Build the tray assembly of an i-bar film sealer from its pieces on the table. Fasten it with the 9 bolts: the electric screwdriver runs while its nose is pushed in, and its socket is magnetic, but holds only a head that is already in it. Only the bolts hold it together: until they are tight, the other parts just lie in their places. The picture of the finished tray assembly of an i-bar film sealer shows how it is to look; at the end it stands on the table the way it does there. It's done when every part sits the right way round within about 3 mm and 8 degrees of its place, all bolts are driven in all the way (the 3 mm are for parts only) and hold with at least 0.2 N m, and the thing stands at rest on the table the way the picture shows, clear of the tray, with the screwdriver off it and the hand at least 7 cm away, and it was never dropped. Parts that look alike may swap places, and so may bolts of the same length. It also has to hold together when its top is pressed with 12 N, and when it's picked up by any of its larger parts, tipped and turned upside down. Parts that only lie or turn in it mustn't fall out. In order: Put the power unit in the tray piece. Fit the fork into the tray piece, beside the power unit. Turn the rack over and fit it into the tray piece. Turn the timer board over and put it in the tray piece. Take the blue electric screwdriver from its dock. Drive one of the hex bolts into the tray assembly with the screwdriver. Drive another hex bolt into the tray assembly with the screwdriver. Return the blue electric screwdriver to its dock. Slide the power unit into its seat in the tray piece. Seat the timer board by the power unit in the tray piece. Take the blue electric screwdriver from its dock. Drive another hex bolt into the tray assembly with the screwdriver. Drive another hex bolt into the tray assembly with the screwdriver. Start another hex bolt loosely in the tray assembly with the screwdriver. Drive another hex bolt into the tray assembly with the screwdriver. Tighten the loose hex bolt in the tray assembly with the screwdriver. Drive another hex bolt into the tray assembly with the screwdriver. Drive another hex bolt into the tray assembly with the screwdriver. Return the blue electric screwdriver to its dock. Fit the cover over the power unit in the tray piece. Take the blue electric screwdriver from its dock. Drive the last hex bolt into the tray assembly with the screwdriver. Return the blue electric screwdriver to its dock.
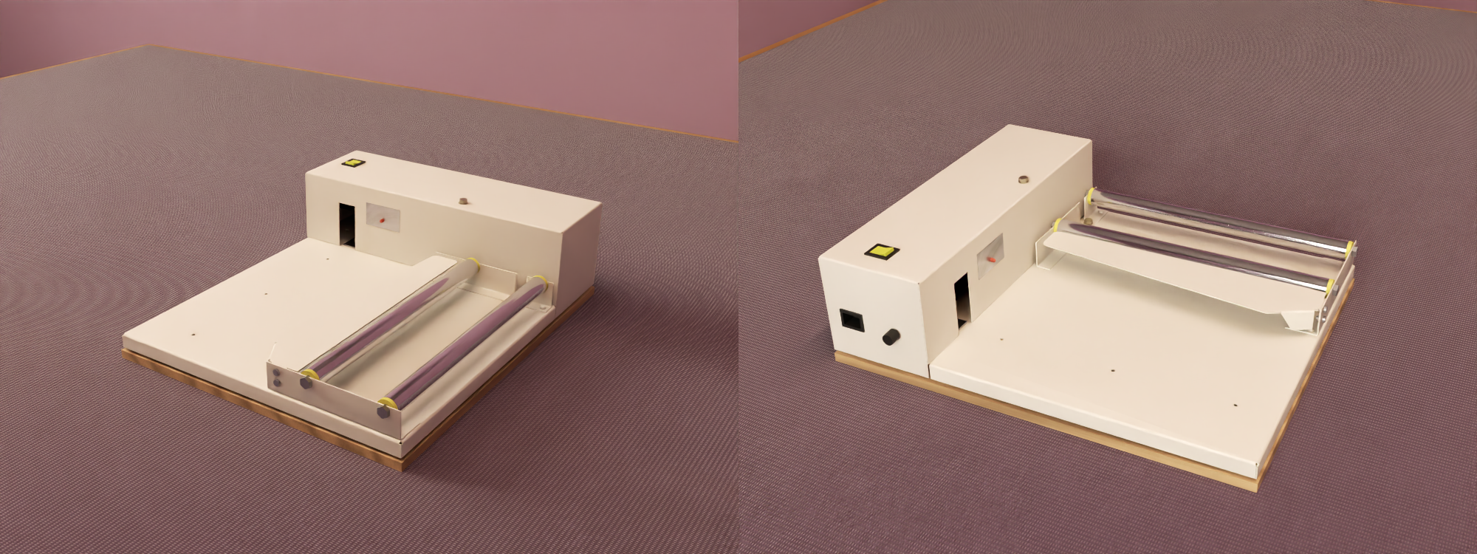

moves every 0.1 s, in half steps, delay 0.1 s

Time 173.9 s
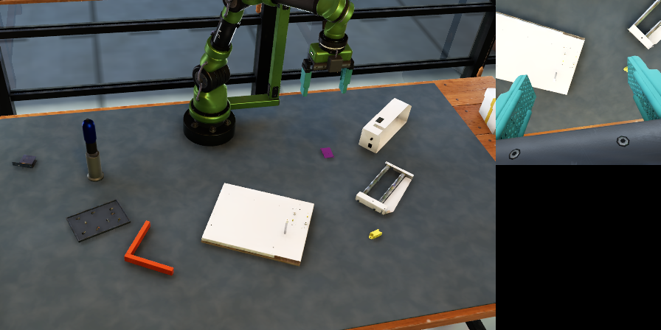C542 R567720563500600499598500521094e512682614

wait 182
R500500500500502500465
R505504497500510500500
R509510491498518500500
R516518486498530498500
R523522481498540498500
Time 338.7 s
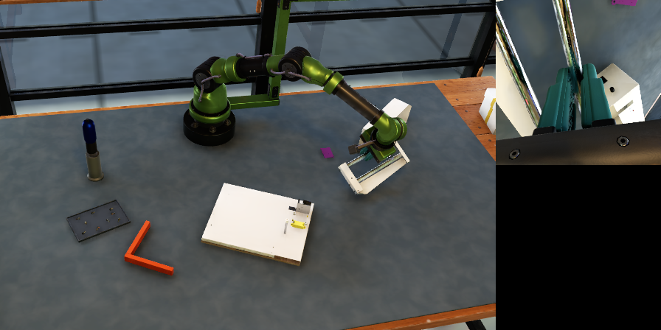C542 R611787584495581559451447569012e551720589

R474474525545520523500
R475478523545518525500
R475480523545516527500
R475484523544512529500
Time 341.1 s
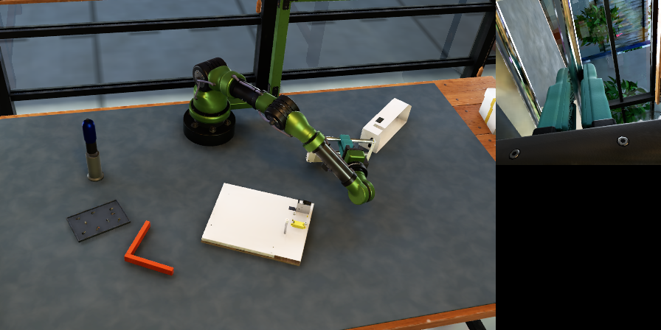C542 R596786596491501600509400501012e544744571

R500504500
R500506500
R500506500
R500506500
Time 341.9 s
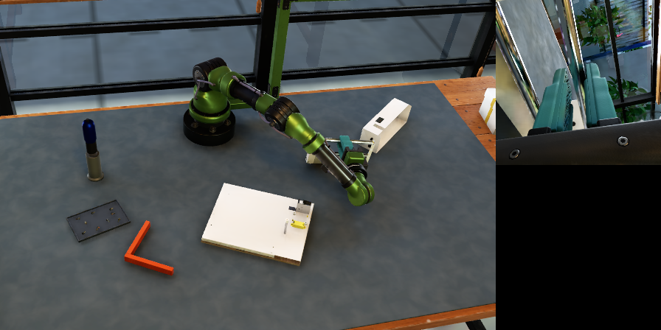C542 R596787596491501600509400502026e544745571

R500502500
hold
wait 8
R500500500498500500500
R502500502490500499500
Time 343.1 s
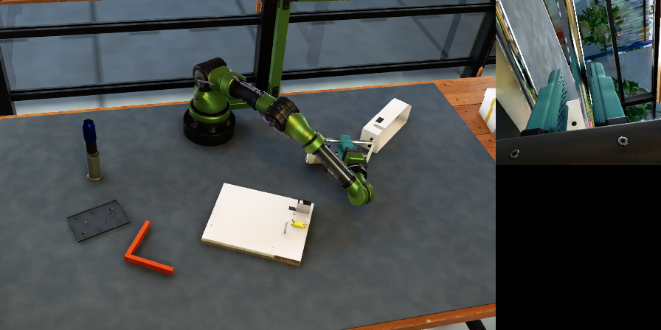C542 R596788596491502600509400503026e544745571

R501500504480500499500
R499502504466498499500
R499504504454496497500
R499506504448494495500
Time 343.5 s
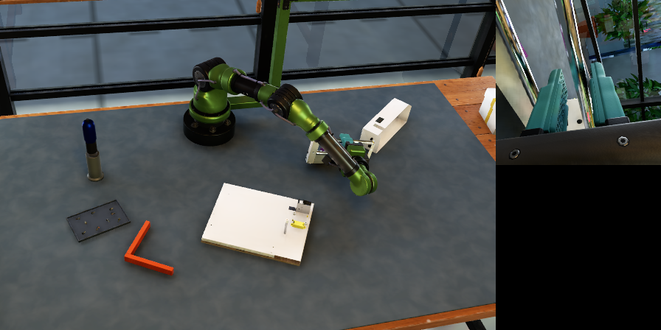C542 R596788597490526596507404527026e546732576

R499508504448494497500
R500506500446494496500
R500506498446494496500
R501504496446494496500
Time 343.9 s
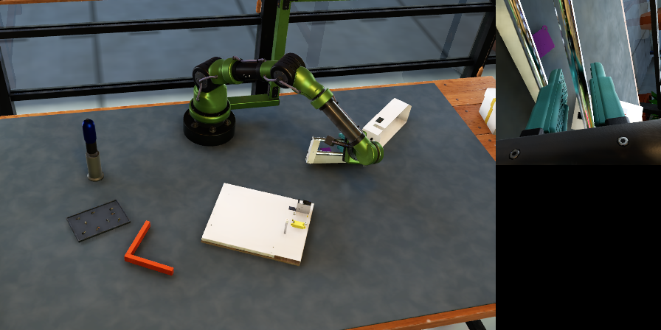C542 R596789597488562577502422563026e546715587

R501504494446494494500
R501504494446494494500
R501504494446494496500
R499502494444494496500
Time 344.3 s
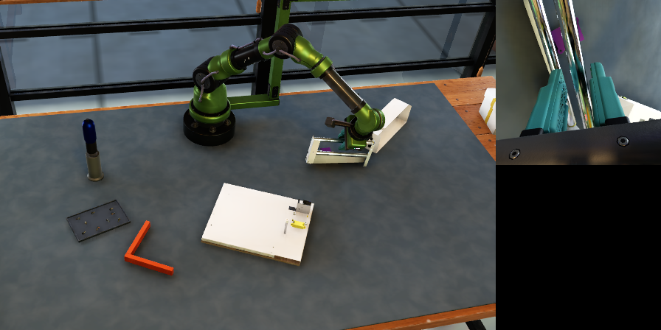C542 R597790596488588546497454589026e543702601

R499502494444496496500
R499500494446496496500e479464550
R501500494446494496500e477472537
R501500494446494496500e481478536
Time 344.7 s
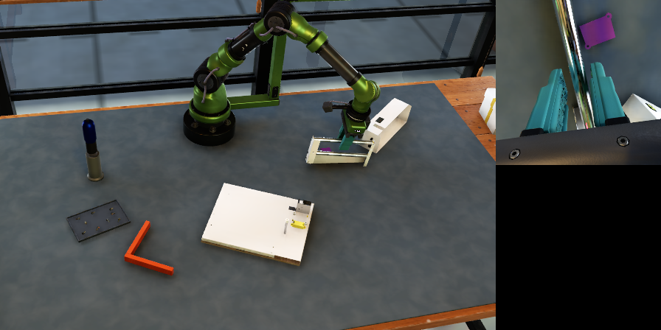C542 R596790594491599505492494600026e538694613

R501500496446494496500e489484537
R501498494446494496500e495490536
R501498494446496496500
R501498496446496494500
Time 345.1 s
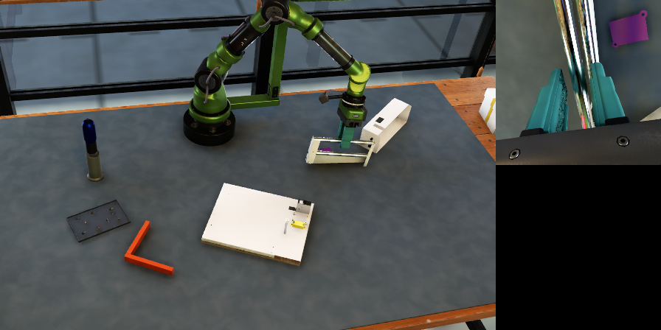C542 R597790593494593465488535593026e537692620

R500496498446494494500
R501494496446496496500
R503492496446496496500
R502492498448494497500
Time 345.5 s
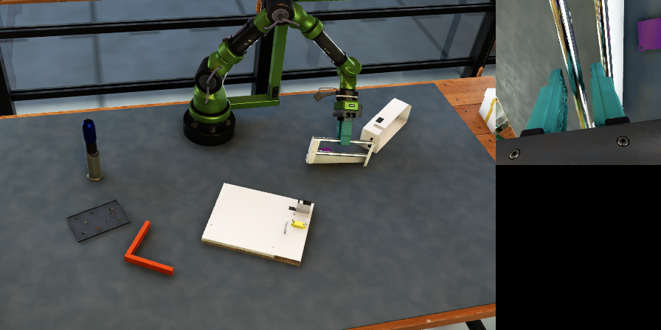C542 R597789593499572430487569571026e542695621

R504492501452494495500
R504494503460496494500e538536487
R502496502472498496474e528530488
hold
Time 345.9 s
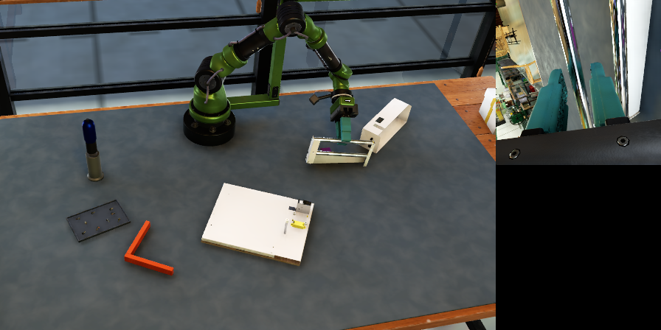C542 R597788594504549413488587548026e549702619

R500500498496500501500
hold
R500500500
hold
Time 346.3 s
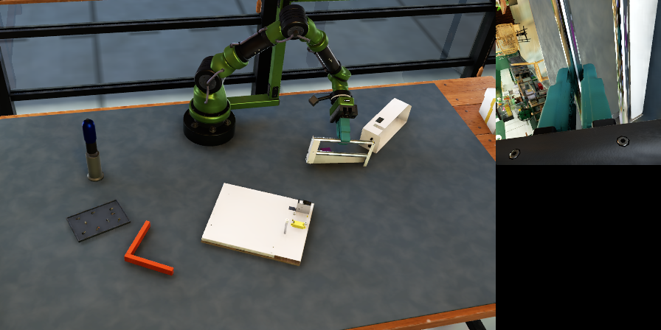C542 R597788594504547412488588546012e550703619

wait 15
R500496500
R500488498e493494491
R495480493502500498500e485488480
R488474488506500499500
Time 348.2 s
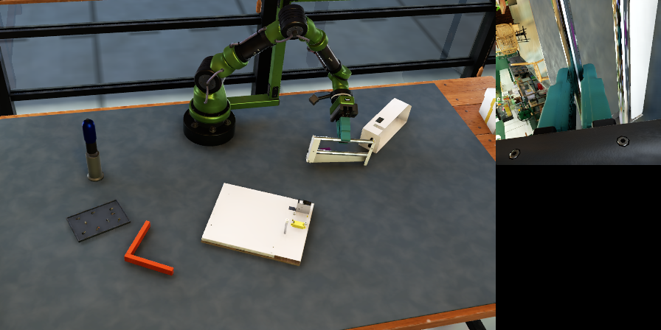C542 R597786593504548412488587547012e548701617

R475474478510500497500
R460476468517502494500
R448480456523504493500
R441482447529504494500
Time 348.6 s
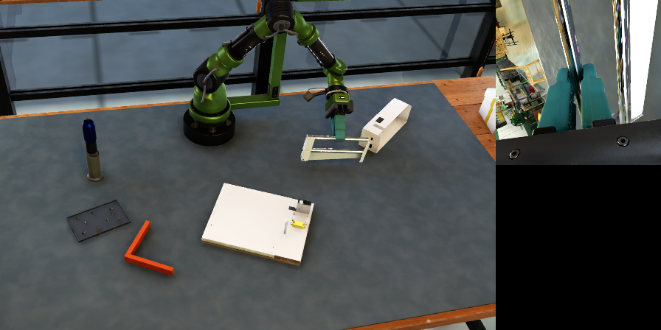C542 R589781586505559419492581558012e535692611

R436488440533504493500
R434494440533504493500
R432496442535506493500
R430496442537506493500
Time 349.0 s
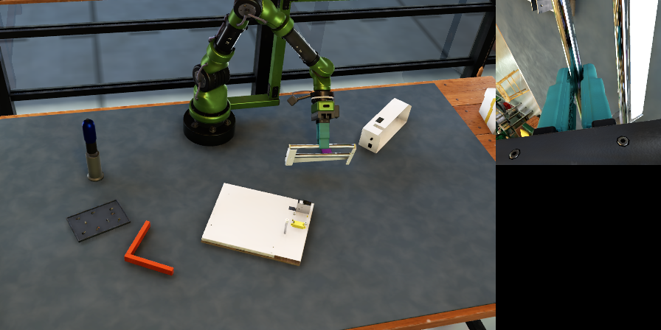C542 R574779573506578437498563578012e513683611

R432498442537506493500
R435502442537508493500
R435504442537508493500
R433502442537508493500
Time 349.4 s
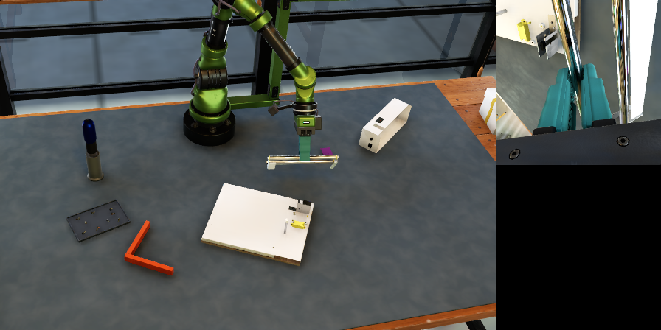C542 R559779560508592462505538592012e502680615

R432506442537508495500
R431512444537508495500
R433514446537506497500
R433512446537506497500
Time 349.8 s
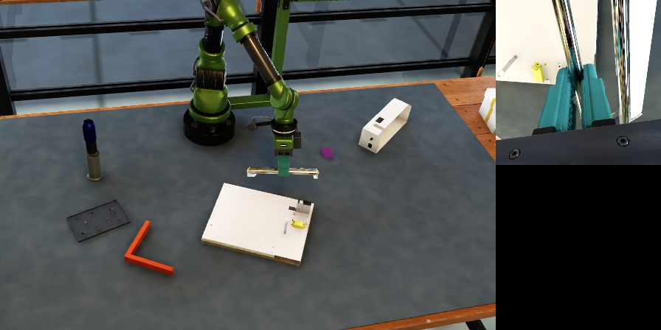C542 R544782547510599489512510599012e495683603

R433514446535508497500
R435518446535508499500
R433520446532506501500
R431520446533506499500
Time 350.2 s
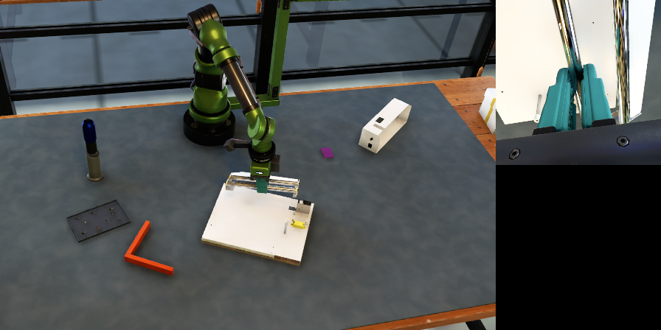C542 R529786535511598515517484597012e488692585

R431520448531506498500
R430522450528506500500
R436524455526506502500
R447524458522504501500
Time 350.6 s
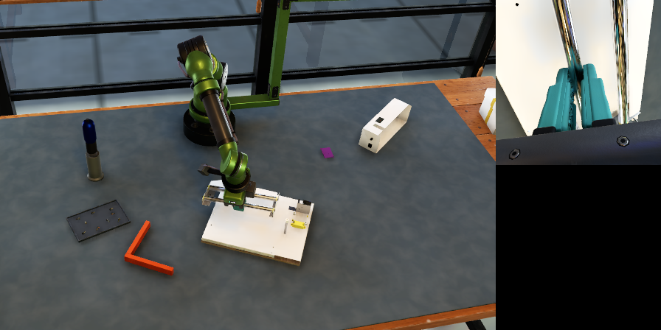C542 R514791523512593536522462590012e484707570

R462524468516502500500
R475524478512502502500
R486520488
R492516497
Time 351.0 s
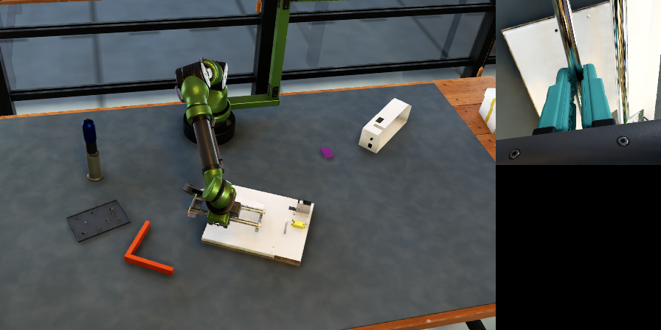C542 R508796518512589544523454586012e484717563

R498508500
R500502500502500500500
hold
hold
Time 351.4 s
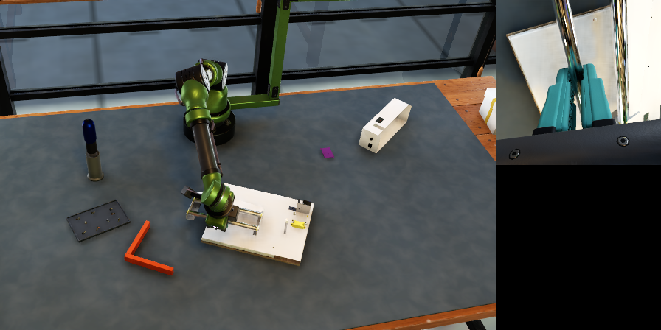C542 R508797518512589544523454586012e484718563

hold
hold
R500498500502500498500
hold
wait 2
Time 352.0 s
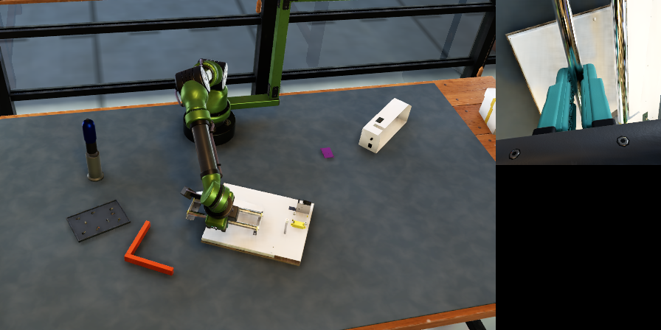C542 R508797518512588545523453585012e484718563

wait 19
R503500496
R509500491
R518502484
R526504475
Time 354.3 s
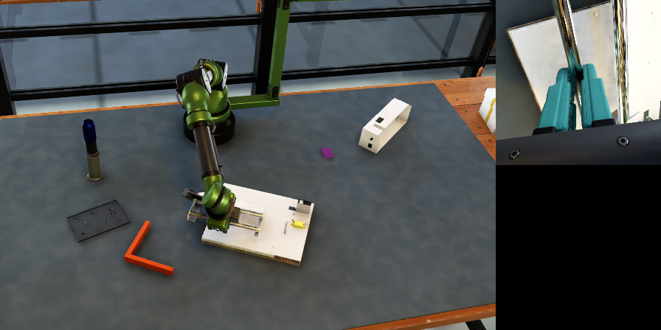C542 R510797516513588545523453585012e485720561

R529504470
R531504468
R528506474
R521508481
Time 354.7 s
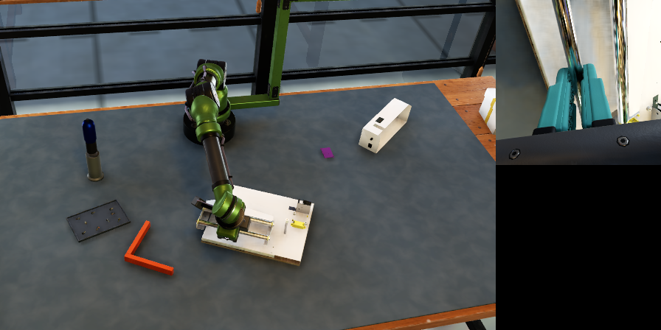C542 R516798510512588545523453585012e492728557

R510510487
R505512493
R501512496
R500508500
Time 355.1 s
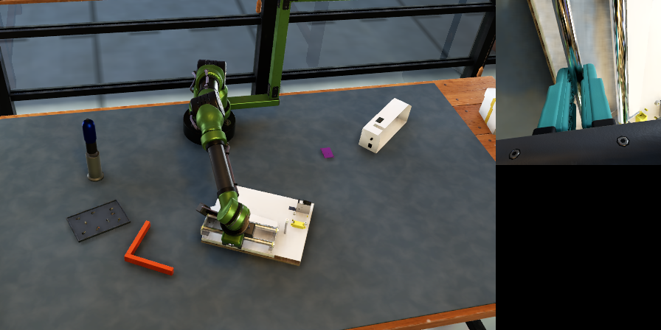C542 R518801508512588545523453585012e494732555

R500506502
R500506500
hold
R500502498
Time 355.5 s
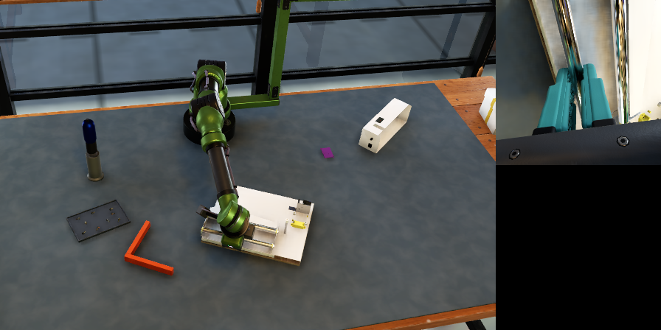C542 R518802508513588546523453585012e494733555

hold
R502502500
R500502502
hold
R496502499
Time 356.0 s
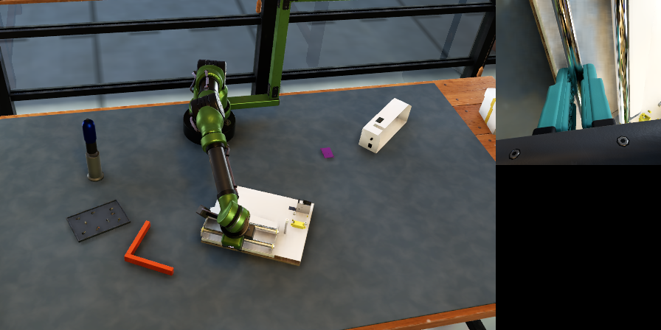C542 R518802508513588545523453585012e494733555

R496502497
R497502495
R501502496
hold
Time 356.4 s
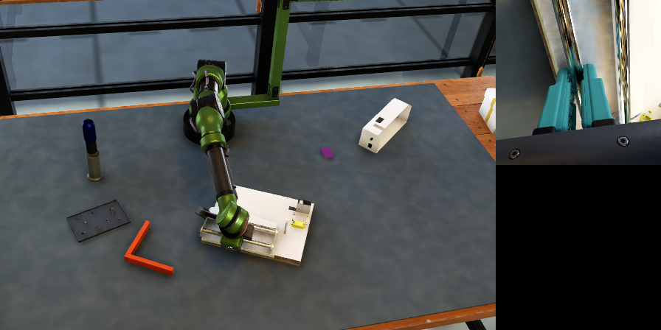C542 R517803508513588546523453585012e494734555

R506502499
R506502501
R506502503
R504502503
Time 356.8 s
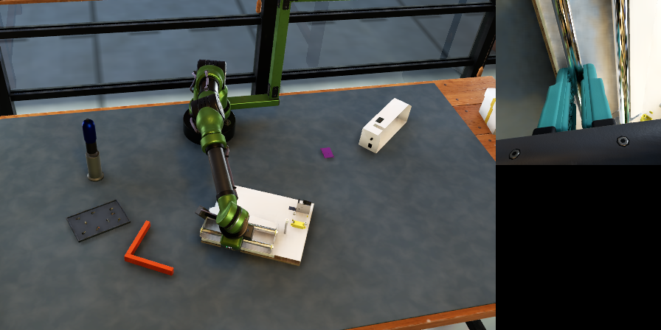C542 R517803508512588545523453585012e494733555

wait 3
R502504500
R504504501
R504504501
R504506501
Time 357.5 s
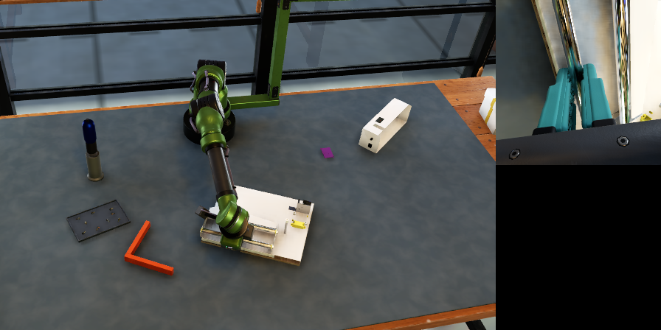C542 R517803508513588545523453585012e494733555

hold
R504502501
hold
hold
hold
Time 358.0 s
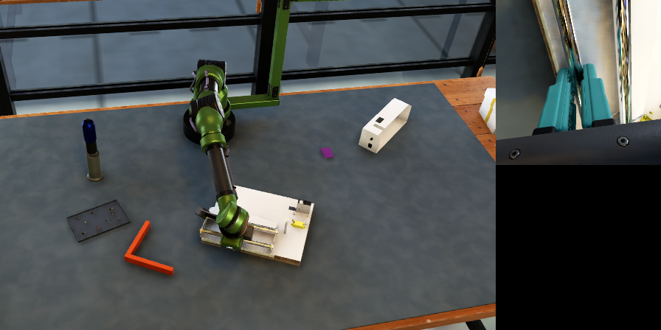C542 R517803508512588545522453585012e494733555

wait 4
R504502501500502500515
R504502501500502500509
R504502501500500500500
hold
hold
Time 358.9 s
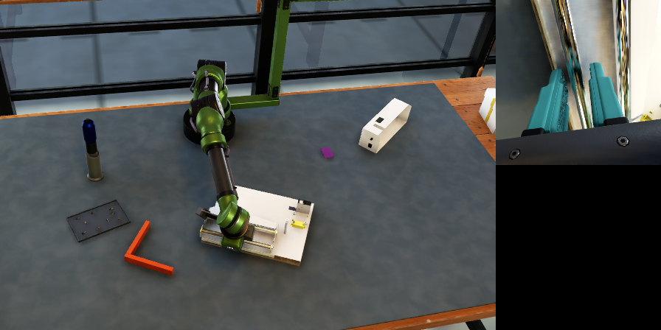C542 R518803508513588545523453585021e494734555

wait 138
R500498500
R500496500500500500479
hold
hold
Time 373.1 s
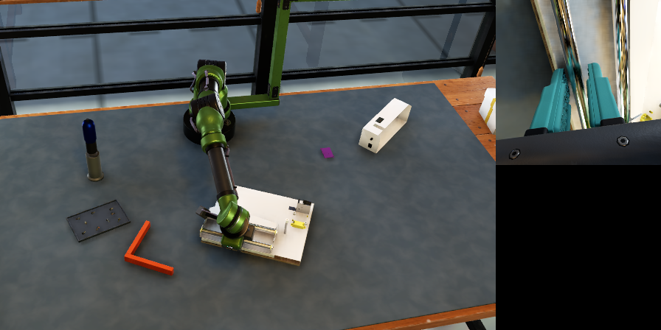C542 R518803508513588545523453585020e494733555

hold
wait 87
R500498500
R502496500
R502494498
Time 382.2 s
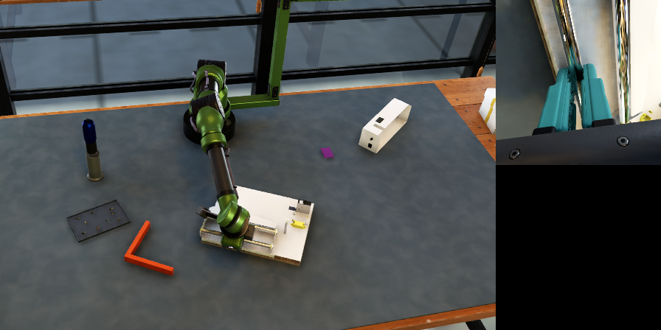C542 R518803508513588545523453585012e494733555

R504494499
R506496501
R508496501
R506498499
